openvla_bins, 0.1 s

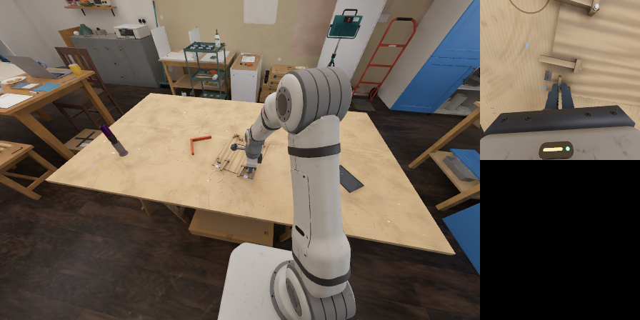R 54 50 812, -3 64 77, 12 -76 64, 6. Base. Head 10 48. Camera 675, 0 -67 -74

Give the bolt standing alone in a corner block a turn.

128 128 128 128 138 138 0 128 128 128 128 128
